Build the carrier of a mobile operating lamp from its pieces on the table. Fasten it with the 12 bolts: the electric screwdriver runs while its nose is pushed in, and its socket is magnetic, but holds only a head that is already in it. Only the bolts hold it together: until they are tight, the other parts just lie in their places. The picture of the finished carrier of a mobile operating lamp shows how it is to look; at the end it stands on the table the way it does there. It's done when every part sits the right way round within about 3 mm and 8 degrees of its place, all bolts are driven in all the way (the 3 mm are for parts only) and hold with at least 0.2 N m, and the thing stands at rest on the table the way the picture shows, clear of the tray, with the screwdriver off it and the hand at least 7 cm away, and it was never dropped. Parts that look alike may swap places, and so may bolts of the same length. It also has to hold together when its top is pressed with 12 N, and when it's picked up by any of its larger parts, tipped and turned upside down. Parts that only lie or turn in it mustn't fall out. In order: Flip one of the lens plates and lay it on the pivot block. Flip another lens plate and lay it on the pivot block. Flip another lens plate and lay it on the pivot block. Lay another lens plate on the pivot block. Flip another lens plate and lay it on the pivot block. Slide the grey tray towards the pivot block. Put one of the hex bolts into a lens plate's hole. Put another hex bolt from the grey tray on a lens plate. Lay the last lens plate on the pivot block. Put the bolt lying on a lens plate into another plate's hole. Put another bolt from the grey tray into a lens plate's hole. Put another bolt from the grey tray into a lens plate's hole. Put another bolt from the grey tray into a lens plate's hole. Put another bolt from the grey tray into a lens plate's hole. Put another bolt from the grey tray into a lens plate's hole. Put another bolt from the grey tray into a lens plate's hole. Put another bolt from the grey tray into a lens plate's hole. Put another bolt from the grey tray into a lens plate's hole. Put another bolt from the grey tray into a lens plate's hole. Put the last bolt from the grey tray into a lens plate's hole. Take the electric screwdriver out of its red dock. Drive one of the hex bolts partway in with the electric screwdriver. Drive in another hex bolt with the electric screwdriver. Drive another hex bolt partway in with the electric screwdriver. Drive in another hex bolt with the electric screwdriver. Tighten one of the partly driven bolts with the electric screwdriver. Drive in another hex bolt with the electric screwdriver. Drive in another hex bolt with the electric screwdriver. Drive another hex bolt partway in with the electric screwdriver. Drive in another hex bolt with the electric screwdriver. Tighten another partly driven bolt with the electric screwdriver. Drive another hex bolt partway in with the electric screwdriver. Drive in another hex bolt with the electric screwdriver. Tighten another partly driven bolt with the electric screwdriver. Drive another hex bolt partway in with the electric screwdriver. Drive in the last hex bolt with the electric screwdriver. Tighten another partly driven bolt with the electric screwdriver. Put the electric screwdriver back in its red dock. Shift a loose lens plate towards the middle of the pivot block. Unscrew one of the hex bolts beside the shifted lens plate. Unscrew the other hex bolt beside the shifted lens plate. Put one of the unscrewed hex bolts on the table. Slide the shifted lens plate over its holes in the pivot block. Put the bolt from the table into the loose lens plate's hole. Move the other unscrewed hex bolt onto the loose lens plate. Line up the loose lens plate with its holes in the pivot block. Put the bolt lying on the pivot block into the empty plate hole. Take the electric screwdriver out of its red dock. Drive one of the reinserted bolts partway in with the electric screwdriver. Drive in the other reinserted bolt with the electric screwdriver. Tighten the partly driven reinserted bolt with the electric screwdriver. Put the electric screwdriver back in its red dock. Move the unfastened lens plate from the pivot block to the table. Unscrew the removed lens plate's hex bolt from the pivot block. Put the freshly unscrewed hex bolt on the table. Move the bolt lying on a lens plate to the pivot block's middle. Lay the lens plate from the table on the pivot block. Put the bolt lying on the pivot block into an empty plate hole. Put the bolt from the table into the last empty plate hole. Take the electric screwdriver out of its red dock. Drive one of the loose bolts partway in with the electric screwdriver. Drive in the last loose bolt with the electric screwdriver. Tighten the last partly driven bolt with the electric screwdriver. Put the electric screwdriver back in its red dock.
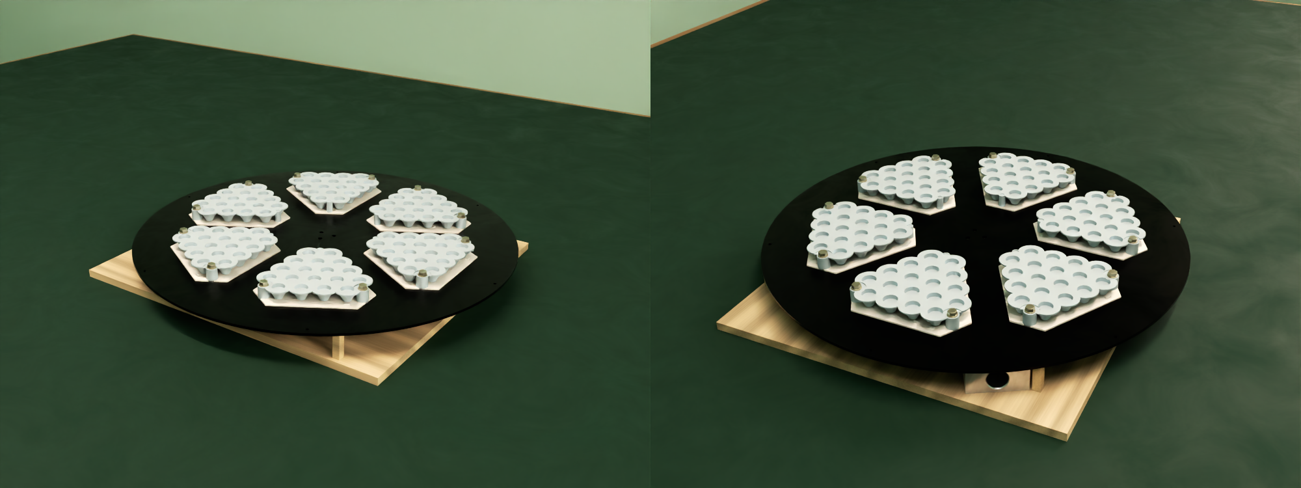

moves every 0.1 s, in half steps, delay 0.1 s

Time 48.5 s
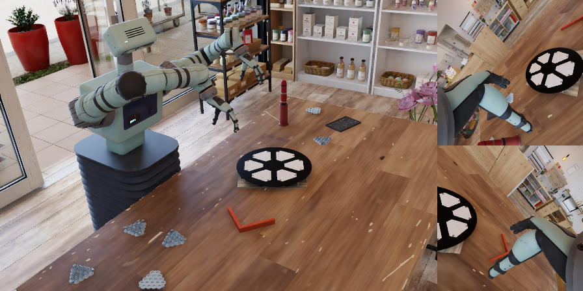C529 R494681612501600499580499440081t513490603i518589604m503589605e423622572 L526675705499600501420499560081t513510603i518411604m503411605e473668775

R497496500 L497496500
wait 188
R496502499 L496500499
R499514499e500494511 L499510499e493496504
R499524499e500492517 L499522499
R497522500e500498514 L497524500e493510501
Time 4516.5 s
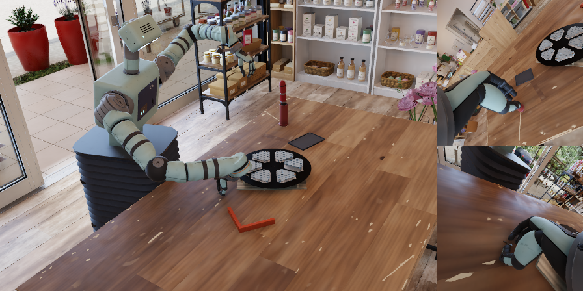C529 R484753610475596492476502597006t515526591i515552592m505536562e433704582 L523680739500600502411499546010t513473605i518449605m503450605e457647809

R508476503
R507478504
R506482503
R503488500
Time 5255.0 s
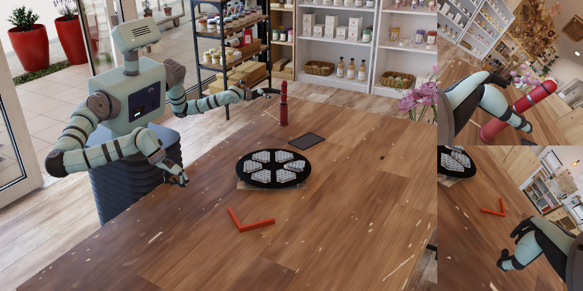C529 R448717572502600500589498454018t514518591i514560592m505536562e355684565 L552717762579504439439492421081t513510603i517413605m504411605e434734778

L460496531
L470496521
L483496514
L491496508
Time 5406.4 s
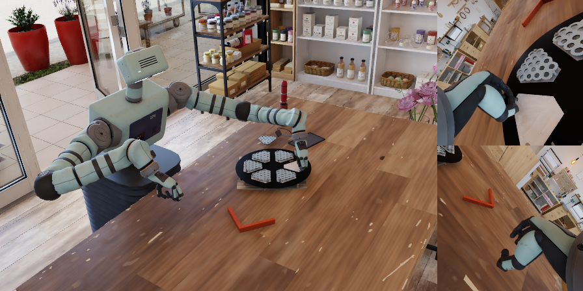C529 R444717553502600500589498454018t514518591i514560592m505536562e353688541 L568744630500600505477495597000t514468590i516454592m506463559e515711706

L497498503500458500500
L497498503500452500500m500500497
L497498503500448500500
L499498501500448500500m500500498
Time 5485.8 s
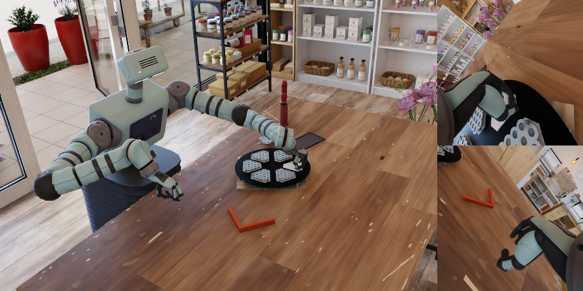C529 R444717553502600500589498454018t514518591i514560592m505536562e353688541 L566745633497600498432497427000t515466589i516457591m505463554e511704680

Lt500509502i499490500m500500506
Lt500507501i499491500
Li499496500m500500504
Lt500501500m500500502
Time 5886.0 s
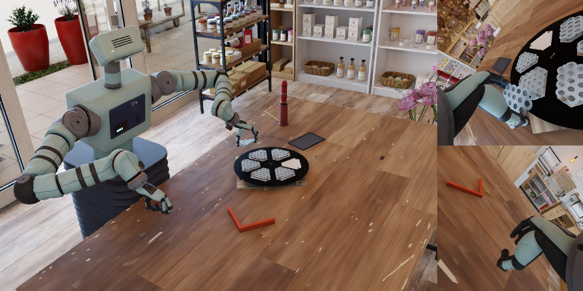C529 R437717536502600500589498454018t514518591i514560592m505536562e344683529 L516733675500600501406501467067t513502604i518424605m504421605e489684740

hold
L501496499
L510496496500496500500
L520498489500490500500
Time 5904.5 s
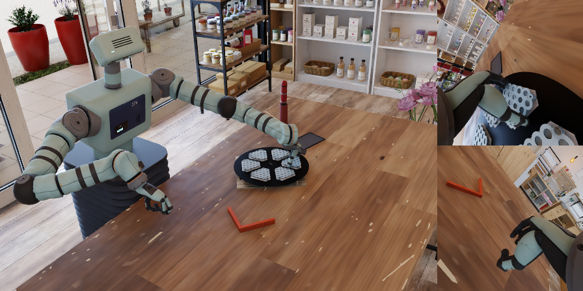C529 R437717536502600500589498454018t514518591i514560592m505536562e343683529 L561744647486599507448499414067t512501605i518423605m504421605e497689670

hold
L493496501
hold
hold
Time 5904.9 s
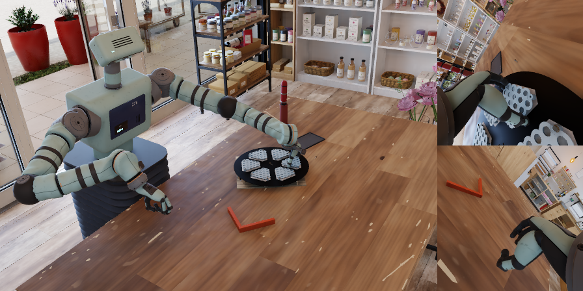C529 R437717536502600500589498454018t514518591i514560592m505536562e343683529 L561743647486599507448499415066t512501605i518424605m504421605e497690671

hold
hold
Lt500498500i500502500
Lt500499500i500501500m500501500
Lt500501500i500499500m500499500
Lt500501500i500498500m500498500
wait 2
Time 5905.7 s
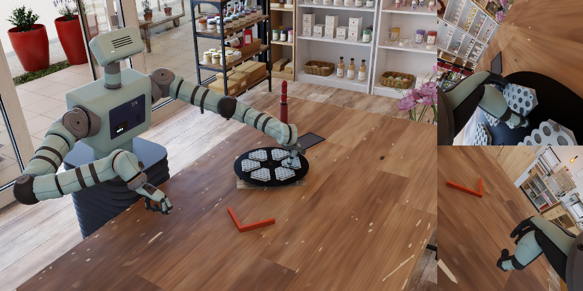C529 R437717536502600500589498454018t514518591i514560592m505536562e343683529 L561743647486599507448499414069t512503604i518423605m503420605e497690671

Lt500503500i500497500m500497500
Li500496500
L496496504t500501500i500496500
Lt500498500
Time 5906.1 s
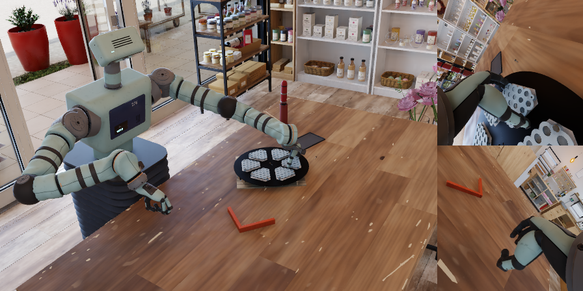C529 R437717536502600500589498454018t514518591i514560592m505536562e343683529 L561744647486599507448499414075t512506604i518420605m503417605e497690671

Lt500498500i500497500
hold
Lt500503500i500496500m500497500
L496494504t500504500
hold
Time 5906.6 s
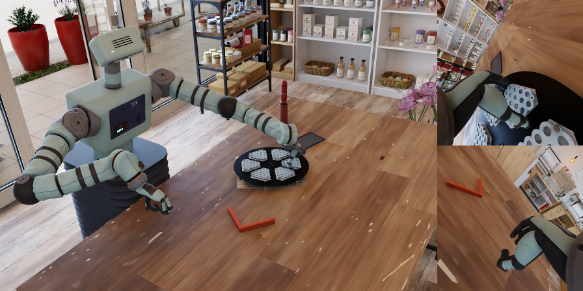C529 R437717536502600500589498454018t514518591i514560592m505536562e343683529 L561743647486599507448499414080t512506604i518414605m503415605e497690671

hold
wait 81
L494496503500500497500
L496496501497502494500
L497496503494502491500
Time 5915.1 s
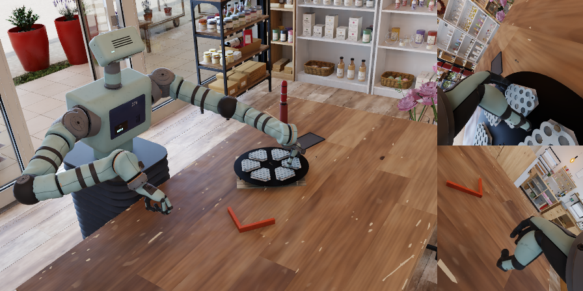C529 R437717536502600500589498454018t514518591i514560592m505536562e343683529 L560743647488599507448500415081t512508604i518414605m503414605e498690673

L496496504494504489500
L494496506494504489500
L494496503494502491500
L494496503496502493500
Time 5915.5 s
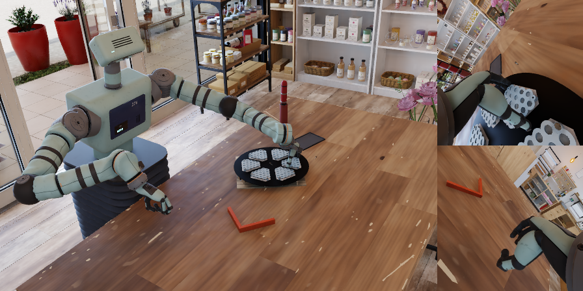C529 R437717536502600500589498454018t514518591i514560592m505536562e343683529 L560743647496600503446501416081t512508604i518414605m503414605e499693681

L497498503497502494500
L497500503497502497500
hold
hold
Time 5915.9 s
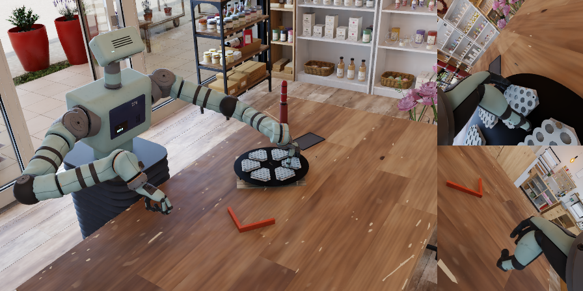C529 R437717536502600500589498454018t514518591i514560592m505536562e343683529 L560744647500600501444501417081t512508604i518414605m503414605e499694683

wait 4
Lt500498501i500503501m500501500
Lt500495501i499504501
hold
Lm500501500
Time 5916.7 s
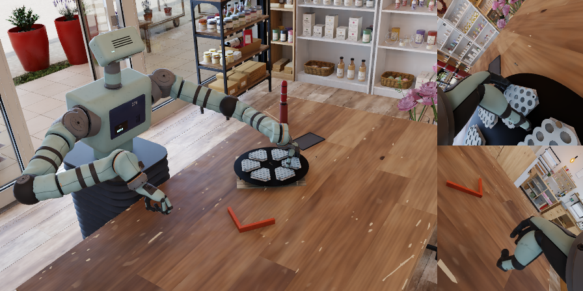C529 R437717536502600500589498454018t514518591i514560592m505536562e343683529 L560744647500600501444501417077t512505605i518416606m503414605e499694683

hold
hold
hold
hold
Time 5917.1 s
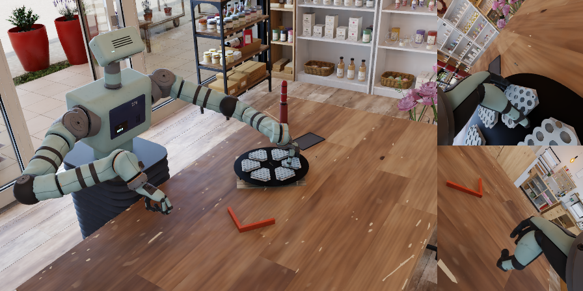C529 R437717536502600500589498454018t514518591i514560592m505536562e343683529 L560743647500600501444501417074t512503605i517417606m503415605e499694683

hold
Li500501500
Lm500501500
Li500501500
Lt500499500
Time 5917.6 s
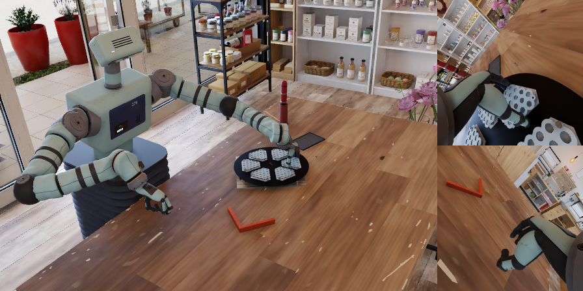C529 R437717536502600500589498454018t514518591i514560592m505536562e343683529 L560744647500600501444501417073t512503605i517418606m503416605e499694683

Li500501500
Lm500501500
hold
Li500502500
Lt500498500
hold
Lm500501500
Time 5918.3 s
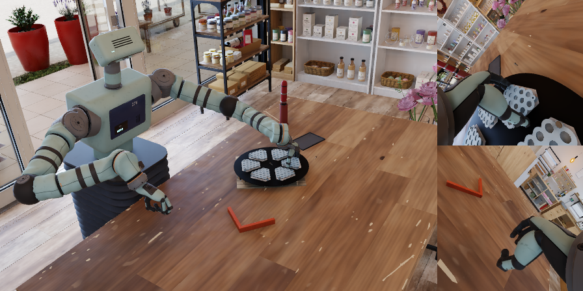C529 R437717536502600500589498454018t514518591i514560592m505536562e343683529 L560744647500600501444501417072t512502605i517419605m503417605e499694683

hold
Lt500498500i500502500
Lm500501500
hold
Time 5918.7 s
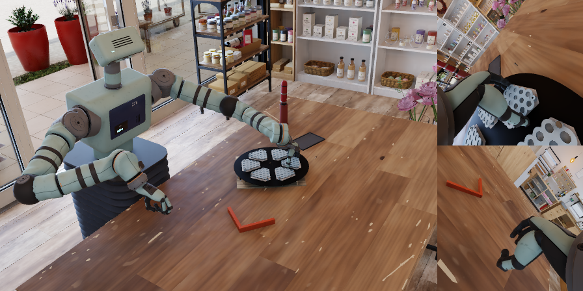C529 R437717536502600500589498454018t514518591i514560592m505536562e343683529 L560744647500600501444501417071t512502605i517419605m503417605e499694683

Lt500497500i500503500m500502500
hold
hold
Lt501496501
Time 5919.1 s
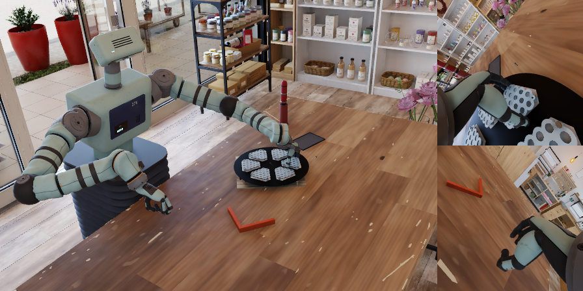C529 R437717536502600500589498454018t514518591i514560592m505536562e343683529 L560744647500600501444501417070t512502604i517420605m503418605e499694683

Li500502501
hold
hold
Lt500497500
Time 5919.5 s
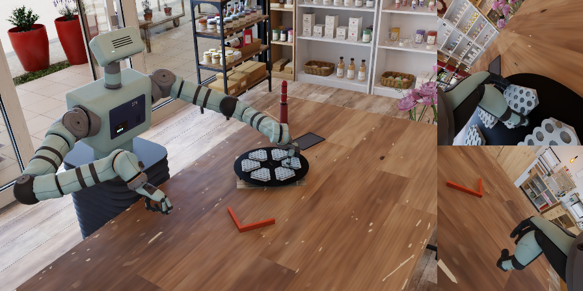C529 R437717536502600500589498454018t514518591i514560592m505536562e343683529 L560744647500600501444501417070t513502605i518419605m503418605e499694683

hold
hold
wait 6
L499496504500498500500
hold
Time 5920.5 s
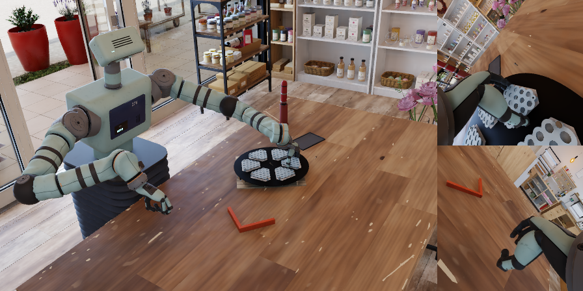C529 R437717536502600500589498454018t514518591i514560592m505536562e343683529 L560743647500600501445501417070t513502604i518419605m503418605e499694683

L500496503500498500500
L500496503500496500500t499497501
L500496503
L500496503500498500500
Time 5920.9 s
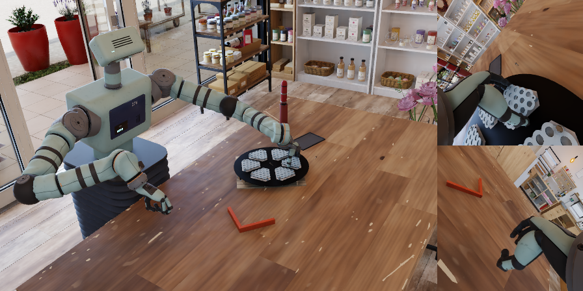C529 R437717536502600500589498454018t514518591i514560592m505536562e343683529 L561743647499600501447501415071t512502605i518419605m503418605e499694682

hold
hold
Lt501496500
hold
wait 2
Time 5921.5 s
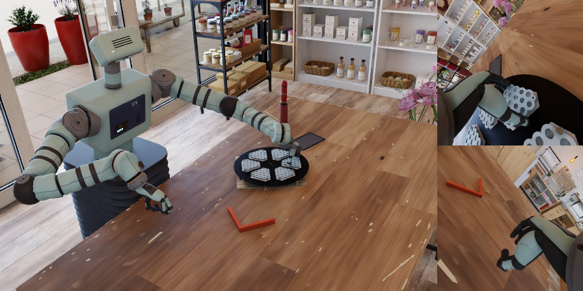C529 R437717536502600500589498454018t514518591i514560592m505536562e343683529 L561743647499600501447501415070t513502604i518419605m503418605e499693682

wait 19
Li499503500
hold
hold
hold
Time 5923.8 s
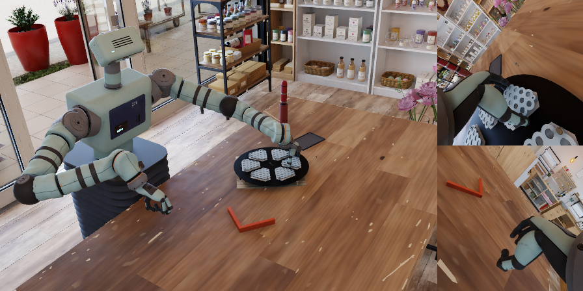C529 R437717536502600500589498454018t514518591i514560592m505536562e343683529 L561743647499600501447501415070t512502604i517419605m503418605e499693682

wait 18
Li500502500
hold
Lt500497501
Li500503501
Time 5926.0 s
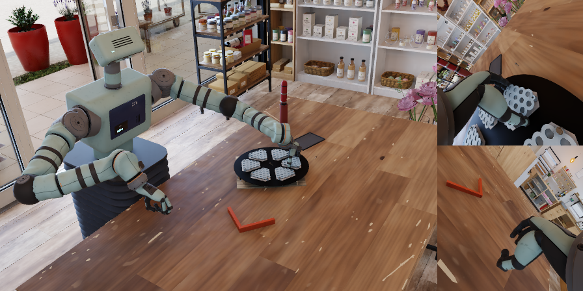C529 R437717536502600500589498454018t514518591i514560592m505536562e343683529 L561743647499600501447501415070t513502604i517419605m503418605e499693682

hold
hold
hold
hold
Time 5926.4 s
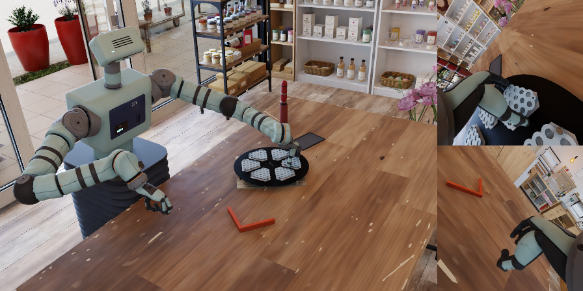C529 R437717536502600500589498454018t514518591i514560592m505536562e343683529 L561743647499600501447501415070t512502605i517419605m503418605e499693682

hold
Lt500497500i500502500
Lt500499500i500501500
Lt500501500i500499500m500499500
Lt500502500i500498500m500498500
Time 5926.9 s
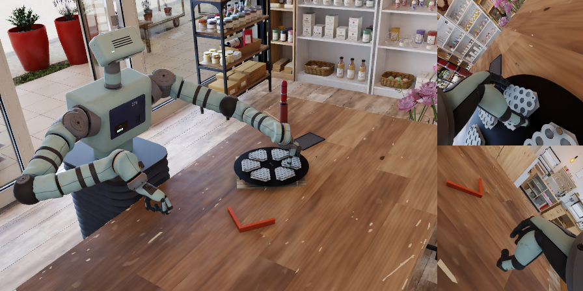C529 R437717536502600500589498454018t514518591i514560592m505536562e343683529 L561743647499600501447501415071t512503605i517419605m503418605e499693682

Lt500502500i500498500m500497500
Lt500503500i500497500m500497500
Lm500497500
Li500498500
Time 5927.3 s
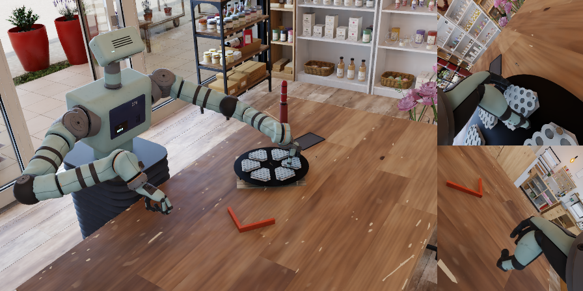C529 R437717536502600500589498454018t514518591i514560592m505536562e343683529 L561743647499600501447501415078t512506604i517415605m503415605e499693682

Lm500499500
hold
hold
hold
hold
hold
hold
Lt500501500
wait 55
L496492501
L496486501
L499480504
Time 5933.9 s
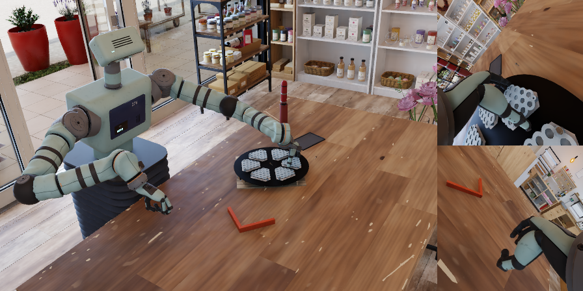C529 R437717536502600500589498454018t514518591i514560592m505536562e343683529 L561743647499600501447501415081t512507604i517414605m503414605e499693682

L499472504
L497464503
L497462503
L497466503
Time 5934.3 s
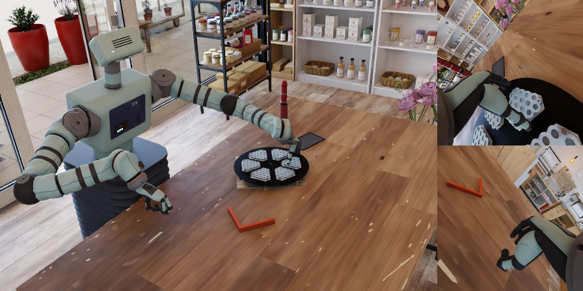C529 R437717536502600500589498454018t514518591i514560592m505536562e343683529 L561737648499600501447501415081t512507604i517414605m503414605e500691683

L497476503
L497488503
hold
hold
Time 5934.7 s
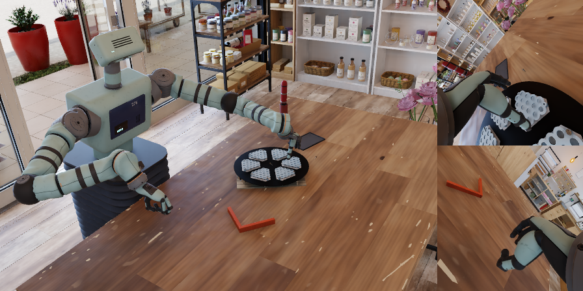C529 R437717536502600500589498454018t514518591i514560592m505536562e343683529 L561733648499600501447501415081t512507604i517414605m503414605e500690684

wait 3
Lm500506500
Lt501501500i498498500m500526494
Lt500502499i496497499m501544476
Lt501503499i496497499m502541462
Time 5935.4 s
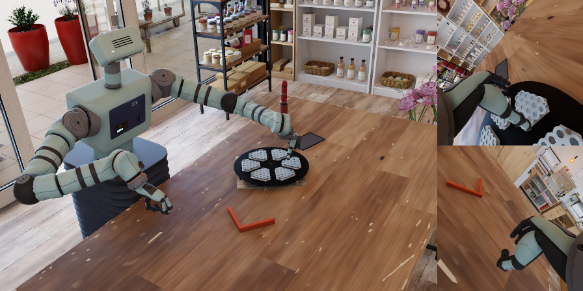C529 R437717536502600500589498454018t514518591i514560592m505536562e343683529 L561733648499600501447501415069t513508604i516412605m503440599e500690684

Lt500502499
Lm501507482
Lm500502494
Lt500501500m500501495
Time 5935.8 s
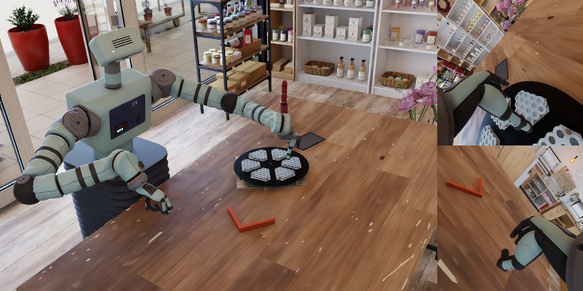C529 R437717536502600500589498454018t514518591i514560592m505536562e343683529 L561733648499600501447501415060t513510603i513412604m505463566e500690684

Lm500500496
hold
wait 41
Lt500499500i500501500
L496496507499502499500t500494501i499507501
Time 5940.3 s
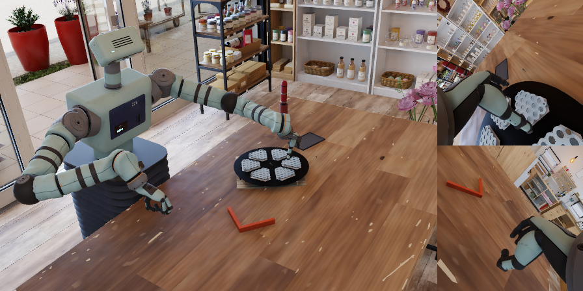C529 R437717536502600500589498454018t514518591i514560592m505536562e343683529 L561733648499600501447501415060t513510603i513412604m505463563e500690684

L491496514496508499500t500491499i499512495
L488498528493516496500t500488495i500511491
L487502541489524494500t500487488i500508489
L485502551487530493500t500489488i501507489
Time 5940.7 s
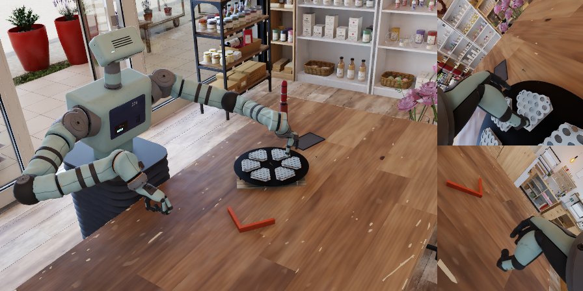C529 R437717536502600500589498454018t514518591i514560592m505536562e343683529 L560733652502600497440499420041t513499602i513427600m505463563e501693697

L484500555487532493500t500489491i500509494
L484502555486532494500t501489496i501510496
L484502555485532493500t501490498i501509499
L482502554486532491500t501489500i501511500
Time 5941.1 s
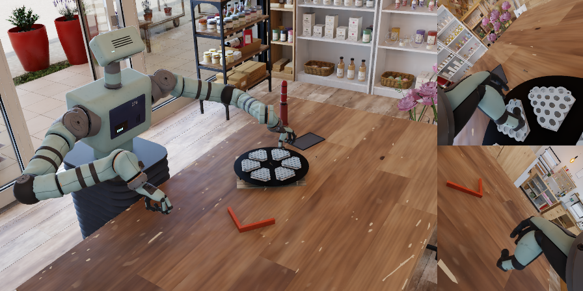C529 R437717536502600500589498454018t514518591i514560592m505536562e343683529 L557735663506599486422496438022t514485591i513437592m505463563e497692721

L482502551487530493500t501492500i501505500
L487500541490524496500i501505500
L491500528494516497500t500496500i500503500e484476541
L496500516496510499500t499504499i501506498m500500499
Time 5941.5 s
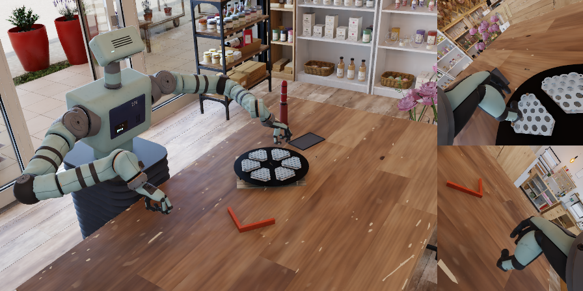C529 R437717536502600500589498454018t514518591i514560592m505536562e344683529 L554736672507597477411496455009t515476591i515445592m505463562e491687736

Lt500495496i502513494m500500497
L499496501t502486492i504518489
Lt502482491i503516490m500500497
Lt500505503i498491505m500500502
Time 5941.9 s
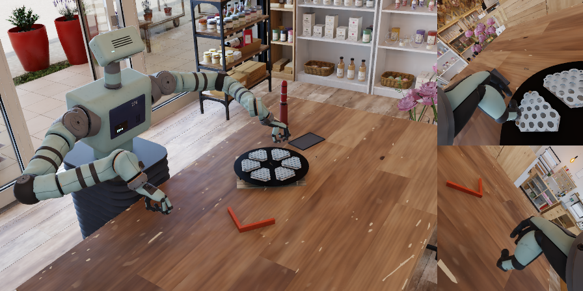C529 R437717536502600500589498454018t514518591i514560592m505536562e344683529 L554736673507597475409496458000t515469587i517459585m505463560e490686737

Lt499506504
B500494500
Li499495502 B500481500
Lm500500501 B500466500
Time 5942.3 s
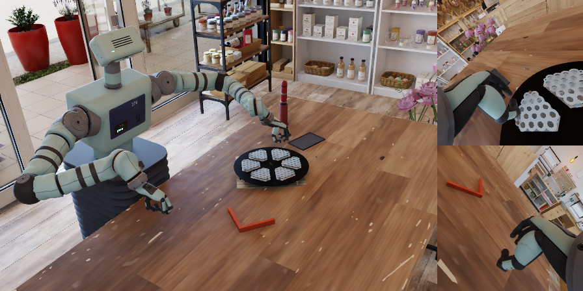C529 R436717535501600499589498454018t514518591i514560592m505536562e341683526 L553737672506597475409495458005t514474590i515448591m505463562e488686734

B500455500
B500452500
B500457500
B500467500
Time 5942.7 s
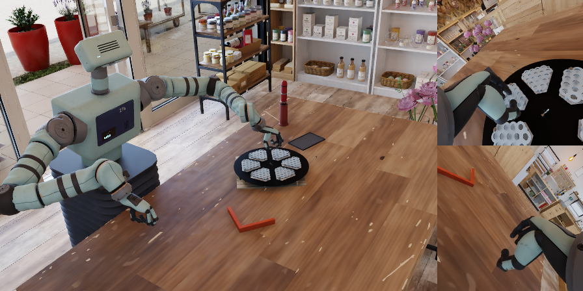C529 R423718518502600500589498454018t514518591i514560592m505536562e329683510 L540735655507597476409496458006t514474590i515448592m505463563e476686719

B500483500
hold
hold
hold
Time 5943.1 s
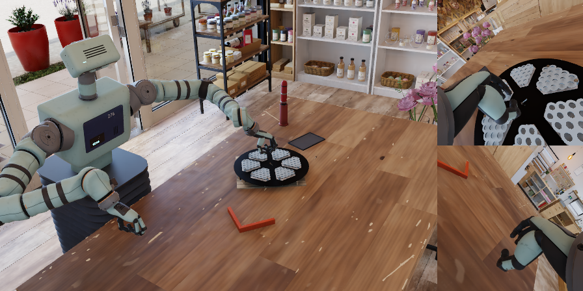C529 R420717514502600500589498454018t514518591i514560592m505536562e327683507 L537736651507597475409495458006t514474590i515448592m505463563e474686715

hold
hold
hold
hold
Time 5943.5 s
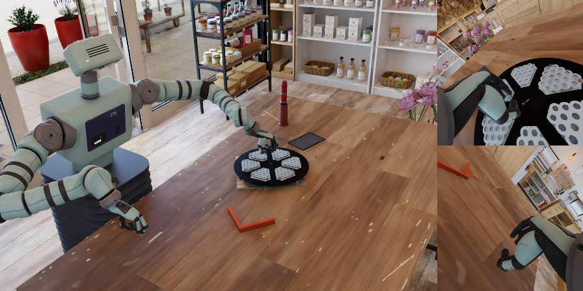C529 R420717514502600500589498454018t514518591i514560592m505536562e327683507 L537736651507597475409496458006t514474590i515448592m505463563e474686715

hold
hold
hold
hold
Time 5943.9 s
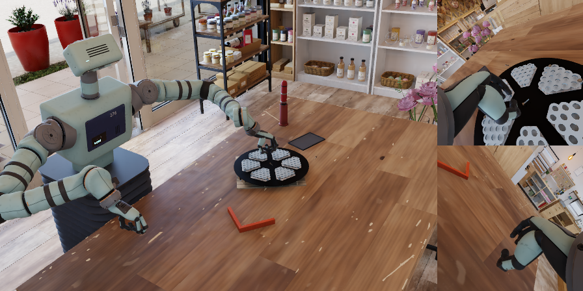C529 R420717514502600500589498454018t514518591i514560592m505536562e327683507 L537736651507597475409495458006t514474590i515448592m505463563e474686715

R497496500 L497494500
R499494501
R499494501e506508492 L499494501e507508501
hold
